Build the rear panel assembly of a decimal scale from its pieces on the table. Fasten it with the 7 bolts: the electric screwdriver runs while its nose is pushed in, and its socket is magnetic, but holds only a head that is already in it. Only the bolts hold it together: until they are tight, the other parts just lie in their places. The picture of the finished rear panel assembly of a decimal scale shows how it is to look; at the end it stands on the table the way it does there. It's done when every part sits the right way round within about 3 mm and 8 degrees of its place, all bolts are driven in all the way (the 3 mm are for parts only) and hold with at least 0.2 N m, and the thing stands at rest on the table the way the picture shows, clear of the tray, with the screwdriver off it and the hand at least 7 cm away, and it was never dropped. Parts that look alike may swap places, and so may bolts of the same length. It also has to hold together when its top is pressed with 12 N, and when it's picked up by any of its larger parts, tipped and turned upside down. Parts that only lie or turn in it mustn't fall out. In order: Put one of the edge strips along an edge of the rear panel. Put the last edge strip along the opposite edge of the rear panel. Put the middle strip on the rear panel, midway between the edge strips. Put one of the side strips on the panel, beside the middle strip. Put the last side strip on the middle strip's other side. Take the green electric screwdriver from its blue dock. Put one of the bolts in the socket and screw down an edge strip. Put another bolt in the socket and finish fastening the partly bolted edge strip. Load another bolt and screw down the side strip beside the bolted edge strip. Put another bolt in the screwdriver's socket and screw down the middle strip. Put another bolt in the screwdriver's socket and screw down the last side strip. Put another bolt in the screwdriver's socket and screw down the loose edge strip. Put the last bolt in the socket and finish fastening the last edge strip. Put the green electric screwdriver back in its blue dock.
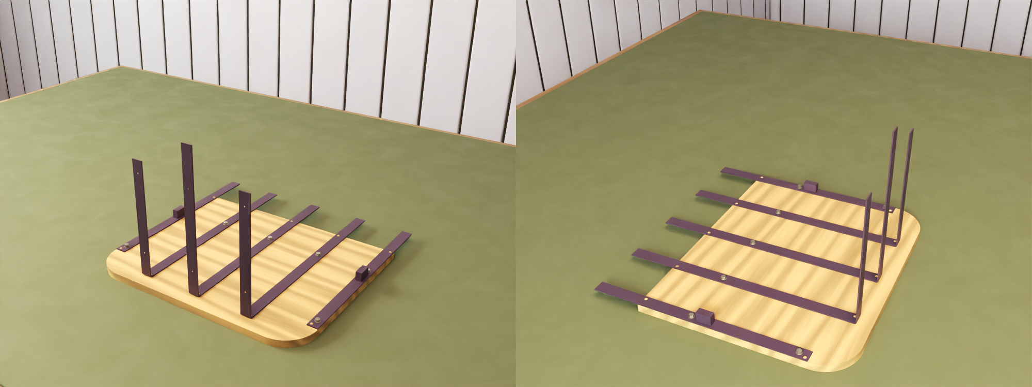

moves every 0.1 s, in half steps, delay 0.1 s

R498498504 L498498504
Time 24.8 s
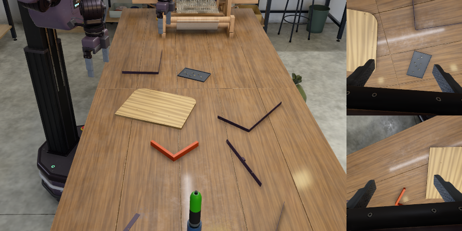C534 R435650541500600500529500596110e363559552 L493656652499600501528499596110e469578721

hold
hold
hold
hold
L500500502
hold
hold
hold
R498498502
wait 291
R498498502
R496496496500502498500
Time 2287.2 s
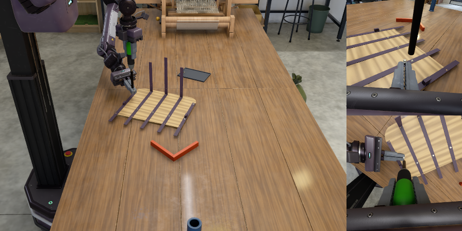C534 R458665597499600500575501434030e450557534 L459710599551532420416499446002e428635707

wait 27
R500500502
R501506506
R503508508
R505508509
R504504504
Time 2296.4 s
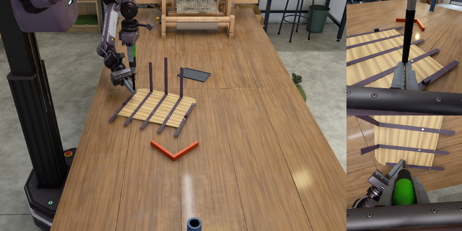C534 R459669599499600500483500401030e454566534 L459710599551532420416499446002e428635707

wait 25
L498500498500500500514
L498500498500500500508
hold
hold
R498496500500500500500
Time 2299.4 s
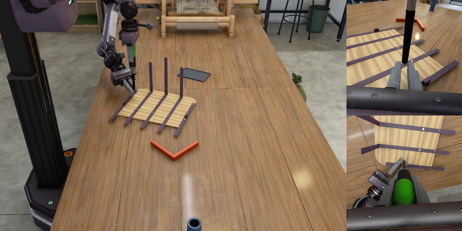C534 R459669599499600501484500401030e454566533 L459710599551532420416499446009e428635707

hold
hold
R498498498
hold
hold
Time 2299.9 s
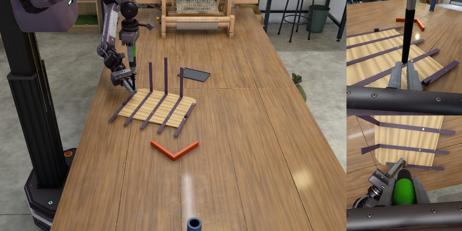C534 R459669599499600500484500401030e454566534 L459710599551532420416499446009e428635707

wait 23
L498504500
L500514500502500500500
R494498497 L500520498507500505503
R483498488 L501518494517500512503
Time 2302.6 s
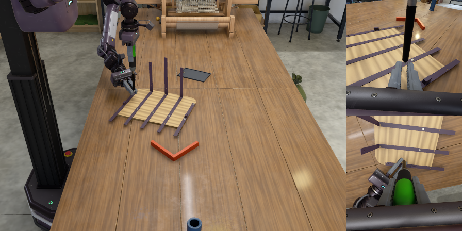C534 R459669599499600500484500401030e454566534 L459713599551534421416499446009e428635706

R472498479500498500500 L503514492524500515491
R465500474500494500500 L503510494526500515500
R463506474500488500500 L500510496524500515500
R463512474500480500500 L500514496520500514500
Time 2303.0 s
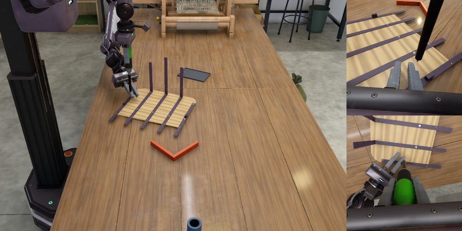C534 R453669595499600500487500401030e453566529 L460716598546552428416500445012e433631706

R463516476498476500500 L498518498515500510500
R467520476498474500500 L498518500507502505500
R472522481500478500500 L498514500
R483522488
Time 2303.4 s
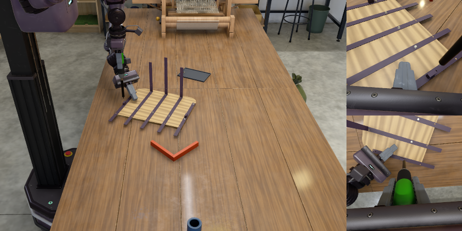C534 R446674589499600499505500400030e452568526 L460720598542561433416499446000e434631704

R491520495
R496510500500498500500
hold
hold
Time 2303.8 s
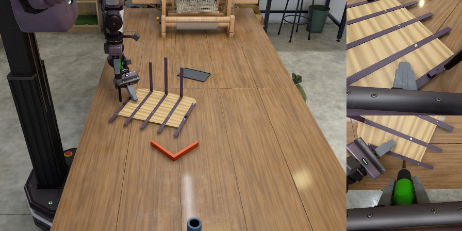C534 R444678588499600500509500400030e453570527 L460720598542561433416499446000e434631704

hold
hold
hold
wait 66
R500500500
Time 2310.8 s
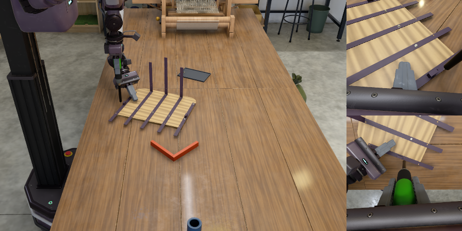C534 R444678588499600500508500400030e453570527 L460720598542561433416499446000e434631704

R504504500
R506506499
R506506499
R504506500
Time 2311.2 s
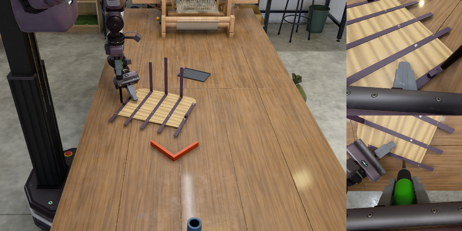C534 R446679588499600500508500400030e453571527 L460720598542561433416499446000e434631704

R502506500e501500506
R500506500
R500504502
R498502500
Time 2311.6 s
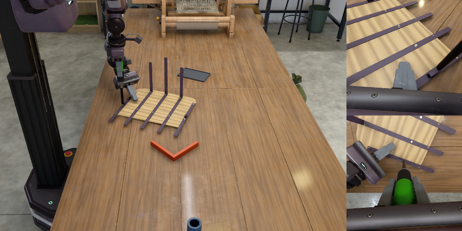C534 R446681589499600500509500400030e454572528 L460720598542561433416499446000e434631704

R498502500
R496502500
R498502498
hold
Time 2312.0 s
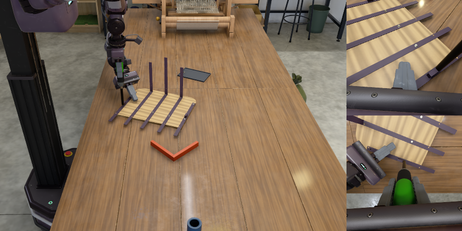C534 R446682589499600500509500400030e454572528 L460720598542561433416499446000e434631704

R500502498
R500504500
R498504500
hold
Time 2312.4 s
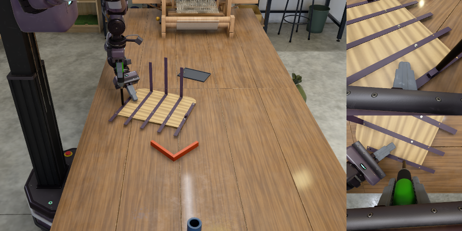C534 R446682589499600500508500400030e454572528 L460720598542561433416499446000e434631704

R496502500
R494504499
hold
R496504498
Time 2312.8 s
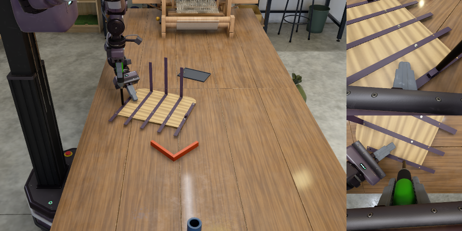C534 R446682589500600500508500400030e454572528 L460720598542561433416499446000e434631704

hold
R498504496
R500504496
R500504498
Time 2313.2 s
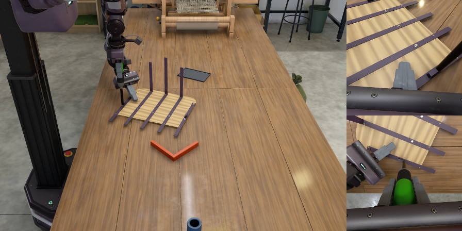C534 R446682589499600501509501400030e454572527 L460720598542561433416499446000e434631704

hold
hold
R498504498
hold
